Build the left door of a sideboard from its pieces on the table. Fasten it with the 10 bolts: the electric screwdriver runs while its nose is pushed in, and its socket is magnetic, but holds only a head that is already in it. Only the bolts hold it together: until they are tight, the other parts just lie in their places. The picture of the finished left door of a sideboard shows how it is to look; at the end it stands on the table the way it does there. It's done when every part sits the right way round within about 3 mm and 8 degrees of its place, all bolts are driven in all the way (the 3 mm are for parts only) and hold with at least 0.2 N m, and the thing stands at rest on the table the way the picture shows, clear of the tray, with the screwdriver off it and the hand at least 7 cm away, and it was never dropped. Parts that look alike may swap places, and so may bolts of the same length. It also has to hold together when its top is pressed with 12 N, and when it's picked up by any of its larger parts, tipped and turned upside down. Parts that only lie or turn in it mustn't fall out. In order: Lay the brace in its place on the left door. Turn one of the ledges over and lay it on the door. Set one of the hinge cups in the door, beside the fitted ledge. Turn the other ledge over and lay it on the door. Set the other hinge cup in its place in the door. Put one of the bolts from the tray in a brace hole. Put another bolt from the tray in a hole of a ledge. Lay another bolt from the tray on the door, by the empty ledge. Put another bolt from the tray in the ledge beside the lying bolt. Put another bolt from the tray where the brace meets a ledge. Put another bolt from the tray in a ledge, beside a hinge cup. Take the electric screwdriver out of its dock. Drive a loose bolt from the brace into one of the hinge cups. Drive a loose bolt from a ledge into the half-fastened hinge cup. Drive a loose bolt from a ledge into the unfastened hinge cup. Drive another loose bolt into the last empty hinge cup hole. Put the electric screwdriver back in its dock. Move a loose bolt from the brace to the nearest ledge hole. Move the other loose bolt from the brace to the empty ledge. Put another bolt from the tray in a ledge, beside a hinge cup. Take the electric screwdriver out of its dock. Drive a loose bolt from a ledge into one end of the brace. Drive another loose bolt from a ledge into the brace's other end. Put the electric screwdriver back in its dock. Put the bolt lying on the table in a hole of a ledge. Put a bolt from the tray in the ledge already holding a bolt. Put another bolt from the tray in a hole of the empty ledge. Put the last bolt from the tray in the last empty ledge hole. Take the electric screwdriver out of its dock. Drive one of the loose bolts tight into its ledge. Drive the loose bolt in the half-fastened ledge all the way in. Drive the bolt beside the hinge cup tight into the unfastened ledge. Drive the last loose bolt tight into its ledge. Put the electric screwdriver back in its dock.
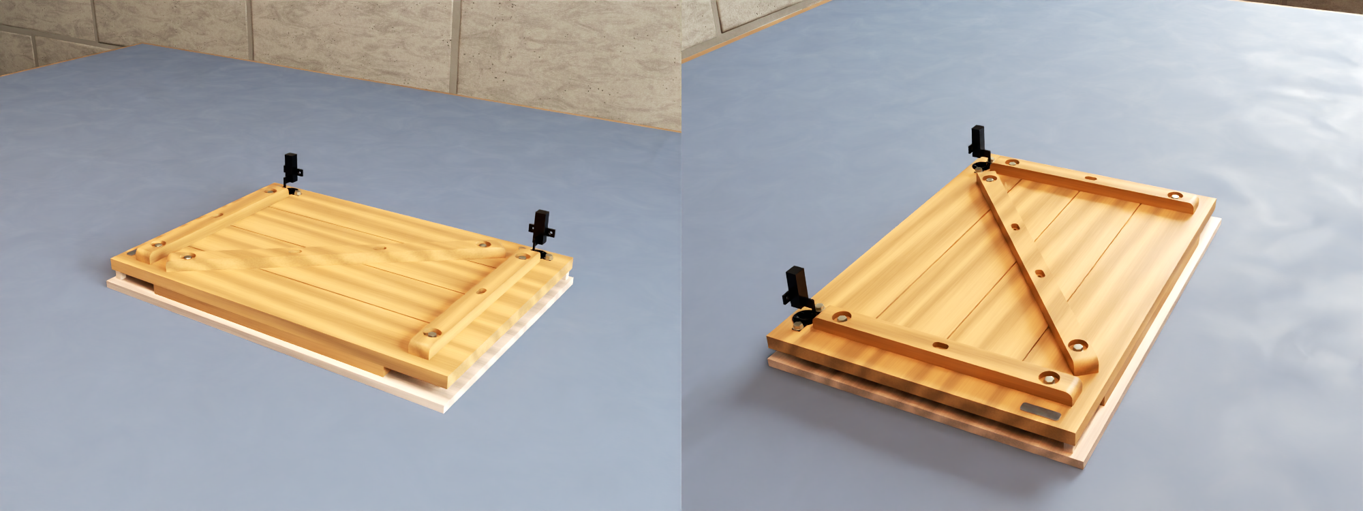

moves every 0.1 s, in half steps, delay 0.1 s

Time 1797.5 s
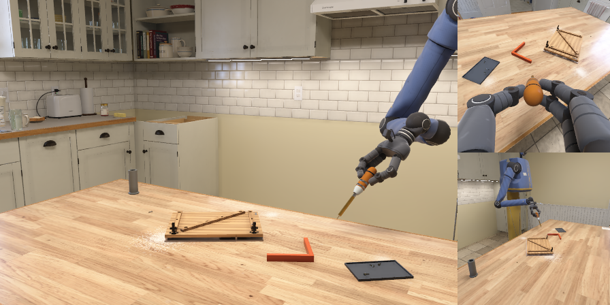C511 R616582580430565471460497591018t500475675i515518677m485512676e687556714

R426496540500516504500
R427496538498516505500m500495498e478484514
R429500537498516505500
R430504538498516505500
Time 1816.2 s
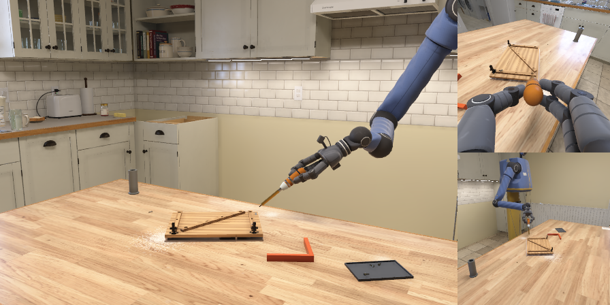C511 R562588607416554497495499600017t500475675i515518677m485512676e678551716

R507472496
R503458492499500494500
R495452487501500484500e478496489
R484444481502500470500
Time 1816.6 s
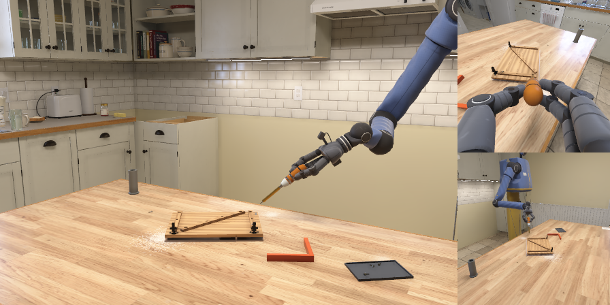C511 R562585607416555497495499600017t500475675i515518677m485512676e677551715

R468434478503500458500
R462432479503500453500
R465442480502500456500
R467452479501500459500e484528337
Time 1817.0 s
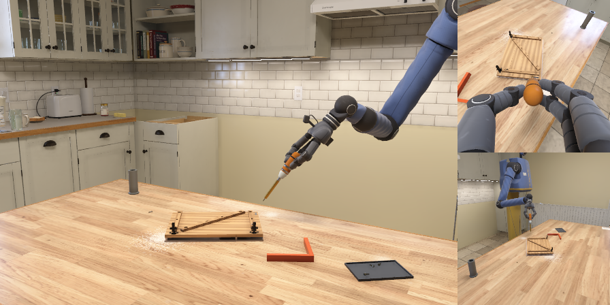C511 R556572602436577498495498600017t500475675i515518677m485512676e675557698

R463456481502502461500
R460460480502502461500t500520492
R456462475501500459500
R461468473502500461500
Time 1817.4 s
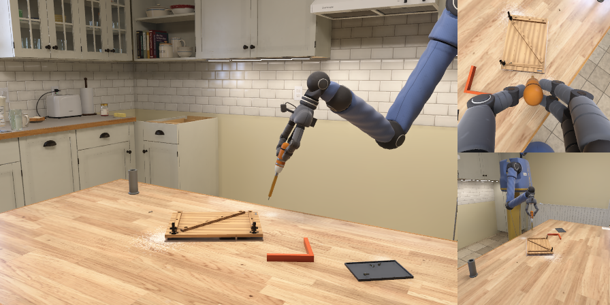C511 R548564598463593500495499600017t500475675i515518677m485512676e666558667

R470474477502502470500
R479480486501500479500
R493488495500500491500
hold
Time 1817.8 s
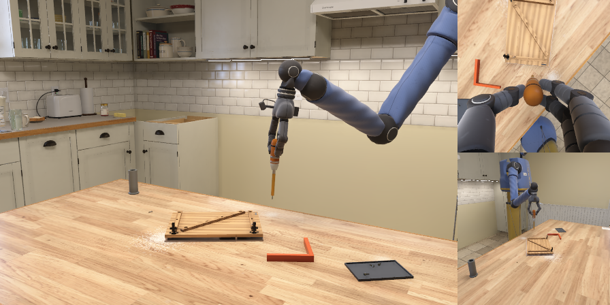C511 R541560593485599501495499600017t500475675i515518677m485512676e652549651

hold
hold
hold
hold
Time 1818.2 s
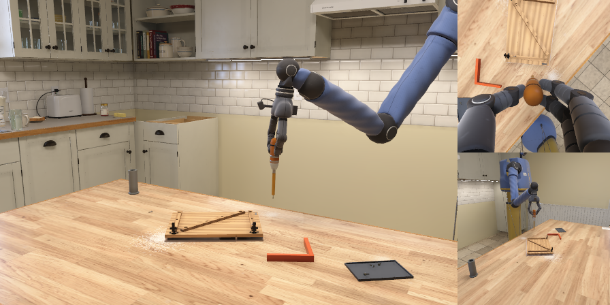C511 R541560593487599501495499600017t500475675i515518677m485512676e651549650

hold
hold
hold
hold
hold
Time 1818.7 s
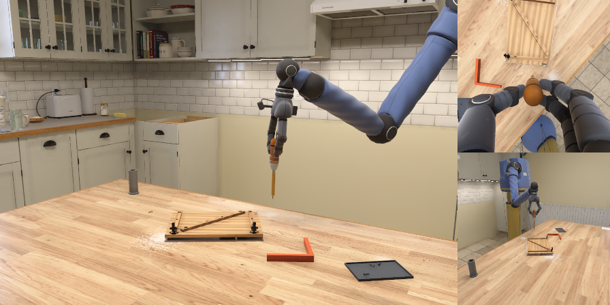C511 R541560592487599501495499600017t500475675i515518677m485512676e651549650

hold
hold
hold
hold
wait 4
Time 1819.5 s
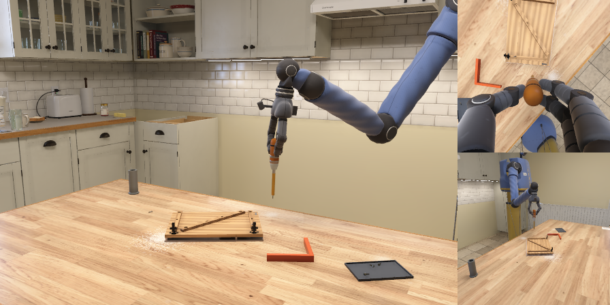C511 R541560592487599501495499600017t500475675i515518677m485512676e651549650

hold
hold
hold
hold
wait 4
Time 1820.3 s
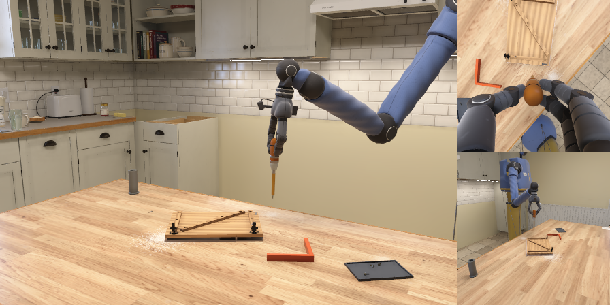C511 R541560592487599501495499600017t500475675i515518677m485512676e651549650

hold
hold
hold
hold
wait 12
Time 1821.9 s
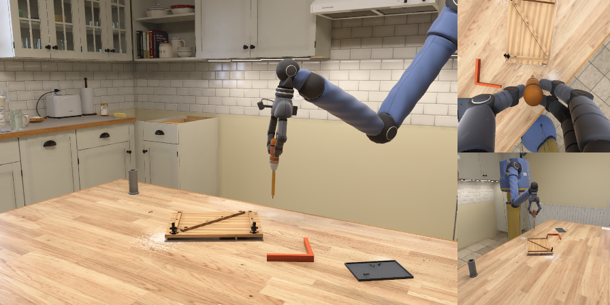C511 R541560592487599501495499600017t500475675i515518677m485512676e651549650

hold
hold
hold
hold
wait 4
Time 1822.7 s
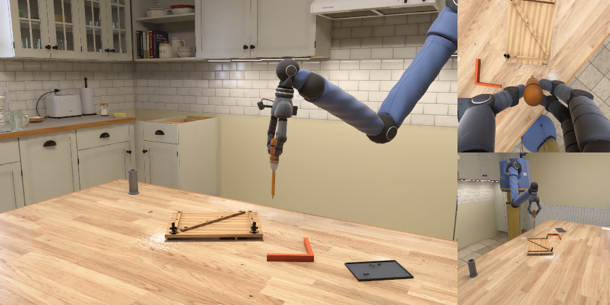C511 R541560592487599501495499600017t500475675i515518677m485512676e651549650

hold
hold
hold
hold
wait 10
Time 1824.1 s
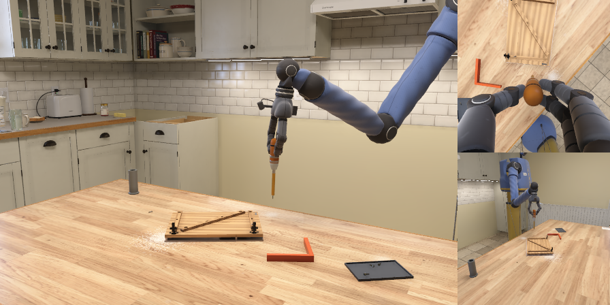C511 R541560592487599501495499600017t500475675i515518677m485512676e651549650

hold
hold
hold
hold
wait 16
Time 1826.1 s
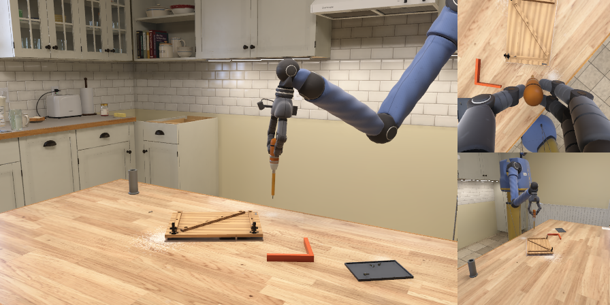C511 R541560592487599501495499600017t500475675i515518677m485512676e651549650

hold
hold
hold
hold
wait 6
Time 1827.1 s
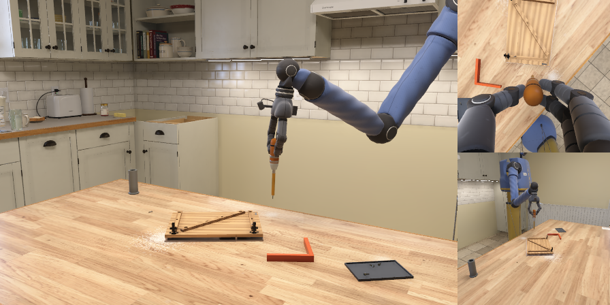C511 R541560592487599501495499600017t500475675i515518677m485512676e651549650

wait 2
R504492500
R504486500e501490488
R503478501
R503480501500500500500e498482492
hold
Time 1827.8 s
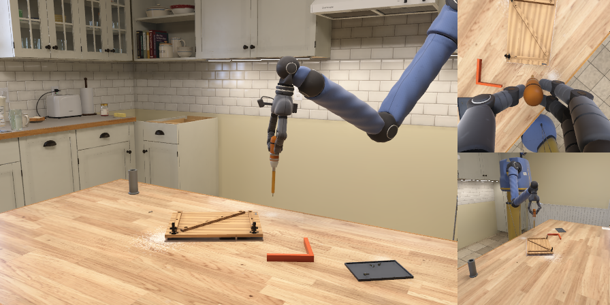C511 R541557592487599501495499600017t500475675i515518677m485512676e652547649

hold
hold
hold
hold
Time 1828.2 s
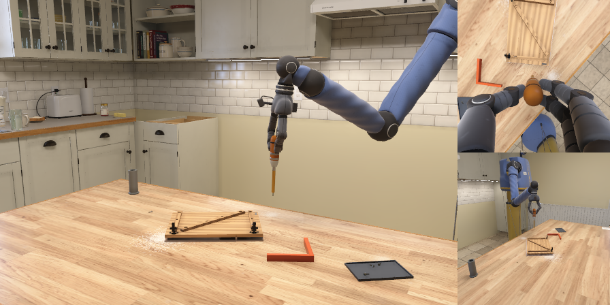C511 R541557592487599501495499600017t500475675i515518677m485512676e652546649

hold
hold
hold
hold
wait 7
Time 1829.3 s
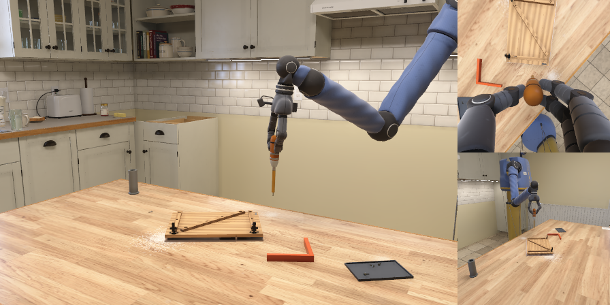C511 R541557592487599501495499600017t500475675i515518677m485512676e652546649

hold
hold
hold
hold
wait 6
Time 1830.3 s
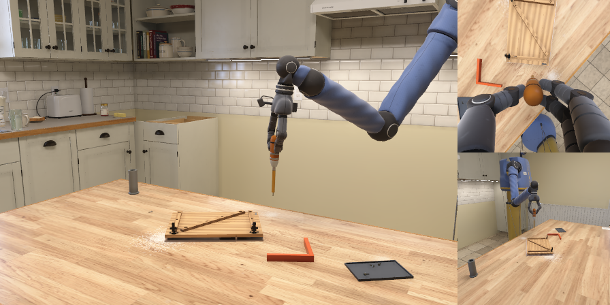C511 R541557592487599501495499600017t500475675i515518677m485512676e652546649

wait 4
Rt500521491
hold
hold
Rt500520492
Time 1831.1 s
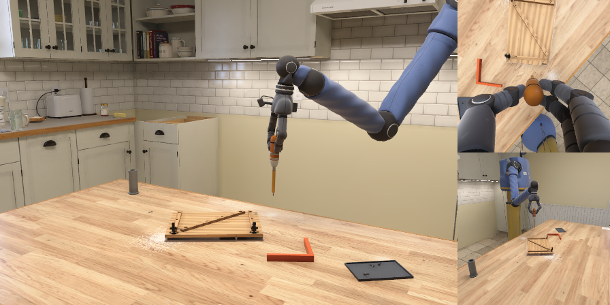C511 R541557592487599501495499600017t500475674i515519677m485512676e652546649

hold
hold
hold
hold
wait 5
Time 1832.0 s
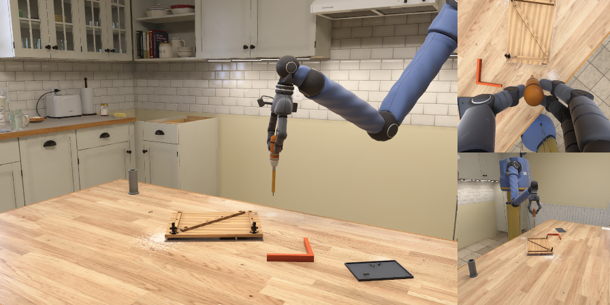C511 R541557592487599501495499600017t500475674i515519677m485512676e652546649

hold
hold
hold
hold
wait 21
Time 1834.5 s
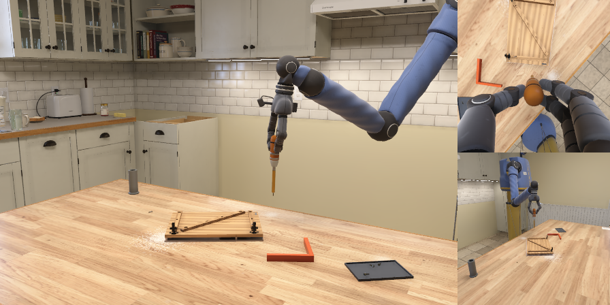C511 R541557592487599501495499600017t500475674i515519677m485512676e652546649

hold
hold
hold
hold
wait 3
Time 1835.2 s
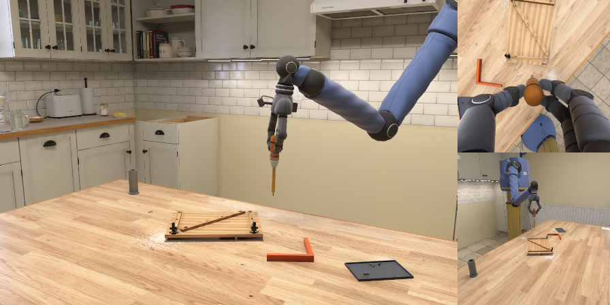C511 R541557592487599501495499600017t500475674i515519677m485512676e652546649

hold
hold
hold
hold
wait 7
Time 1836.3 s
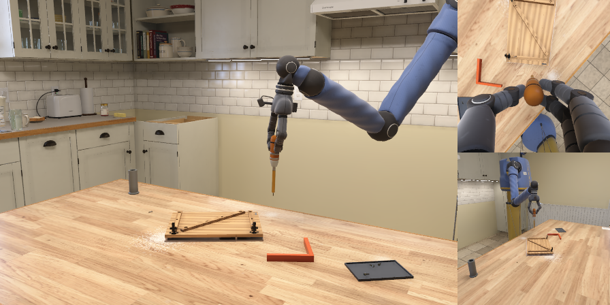C511 R541557592487599501495499600017t500475674i515519677m485512676e652546649

hold
hold
hold
hold
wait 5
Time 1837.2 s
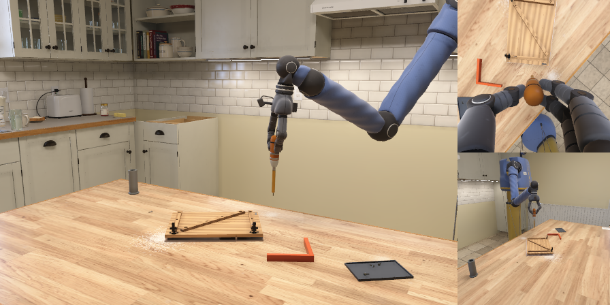C511 R541557592487599501495499600017t500475674i515519677m485512676e652546649

hold
hold
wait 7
Rm500494498
hold
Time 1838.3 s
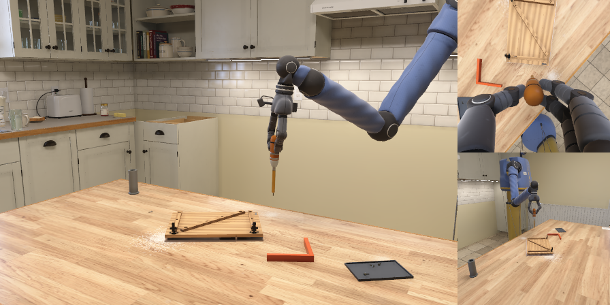C511 R541557592487599501495499600017t500475674i515519677m485512676e652546649

hold
hold
hold
hold
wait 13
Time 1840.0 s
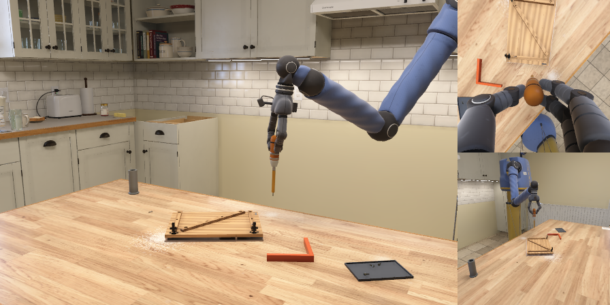C511 R541557592487599501495499600017t500475674i515519677m485512676e652546649

hold
hold
hold
hold
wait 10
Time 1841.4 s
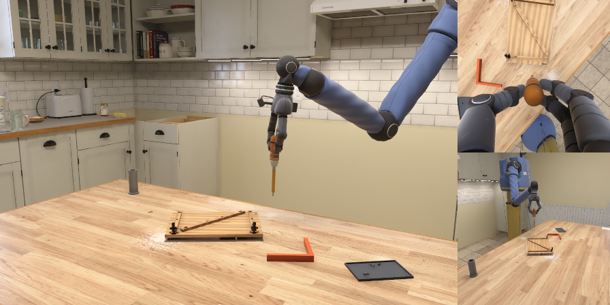C511 R541557592487599501495499600017t500475674i515519677m485512676e652546649

hold
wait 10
Rm500494497
hold
hold
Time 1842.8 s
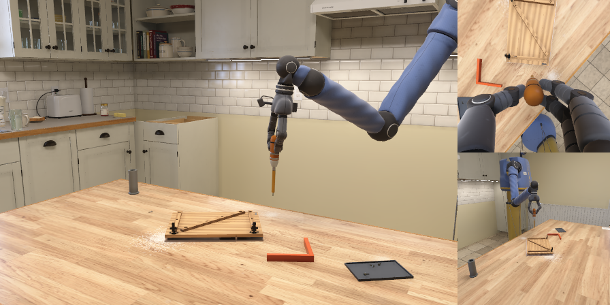C511 R541557592487599501495499600017t500475674i515519677m485512676e652546649

hold
hold
Rm500494498
hold
hold
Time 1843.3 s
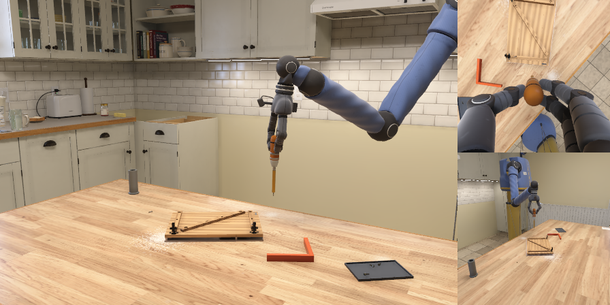C511 R541557592487599501495499600017t500475674i515519677m485512676e652546649

hold
hold
hold
hold
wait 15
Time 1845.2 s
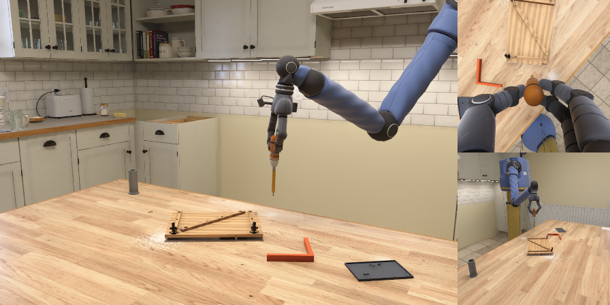C511 R541557592487599501495499600017t500475674i515519677m485512676e652546649

hold
hold
hold
hold
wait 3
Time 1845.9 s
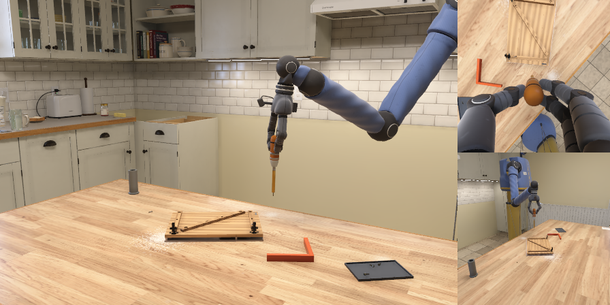C511 R541557592487599501495499600017t500475674i515519677m485512676e652546649

hold
hold
hold
hold
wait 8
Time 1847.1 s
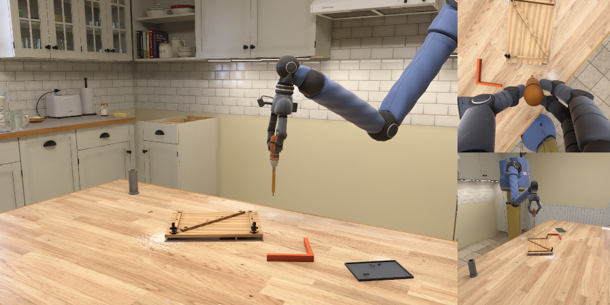C511 R541557592487599501495499600017t500475674i515519677m485512676e652546649

hold
hold
hold
hold
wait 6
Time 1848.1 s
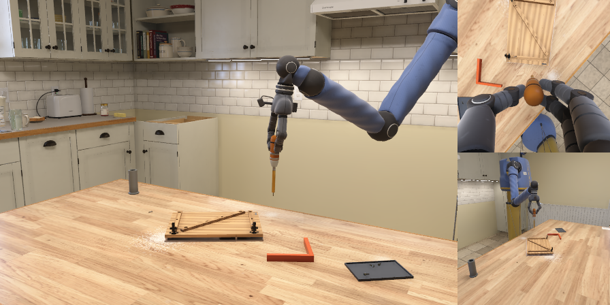C511 R541557592487599501495499600017t500475674i515519677m485512676e652546649

hold
hold
hold
hold
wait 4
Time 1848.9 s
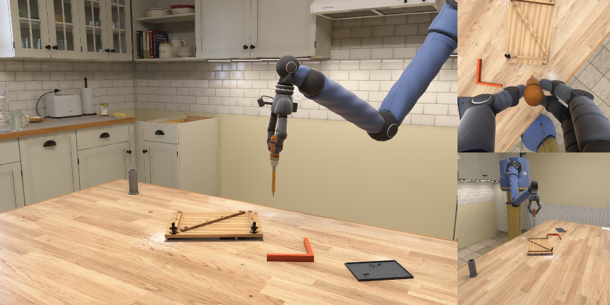C511 R541557592487599501495499600017t500475674i515519677m485512676e652546649

hold
hold
hold
hold
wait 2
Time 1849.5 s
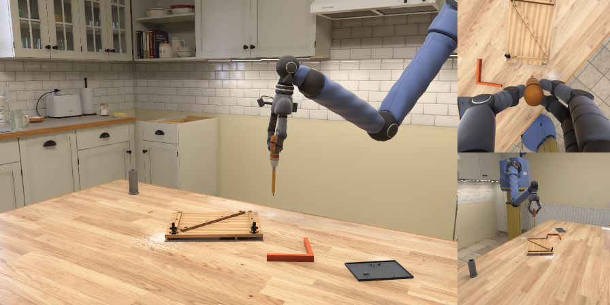C511 R541557592487599501495499600017t500475674i515519677m485512676e652546649

hold
hold
hold
hold
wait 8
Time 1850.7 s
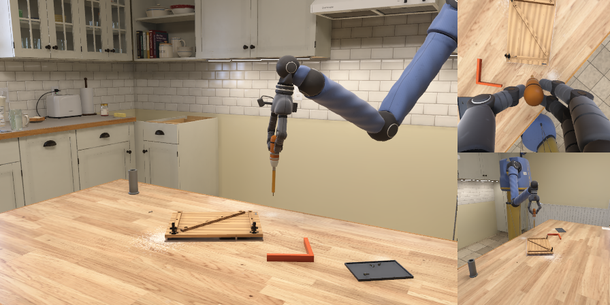C511 R541557592487599501495499600017t500475674i515519677m485512676e652546649

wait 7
Rm500493497
hold
hold
hold
Rt500519493
hold
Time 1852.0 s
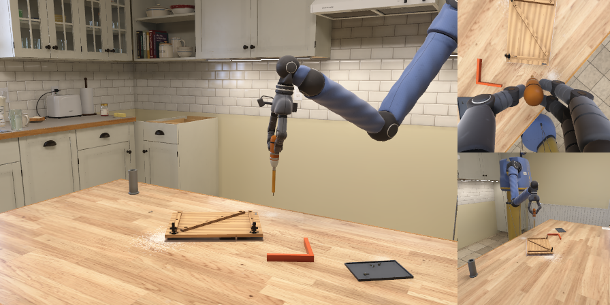C511 R541557592487599501495499600017t500475674i515519677m485512676e652546649

hold
hold
hold
hold
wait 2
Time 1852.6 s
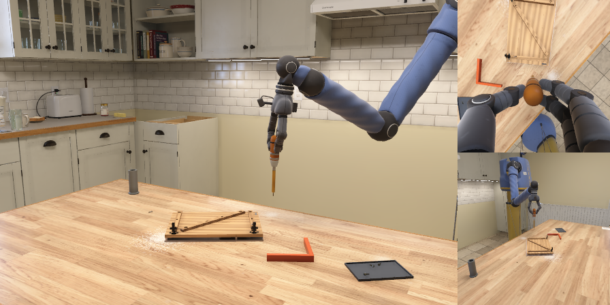C511 R541557592487599501495499600017t500475675i515518677m485512676e652546649

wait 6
Rt500520492
hold
hold
hold
hold
hold
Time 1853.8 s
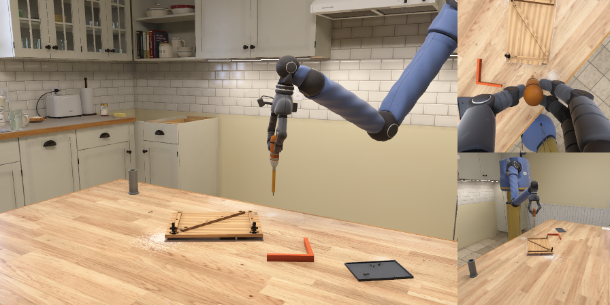C511 R541557592487599501495499600017t500475675i515518677m485512676e652546649

hold
hold
Rm500494498
hold
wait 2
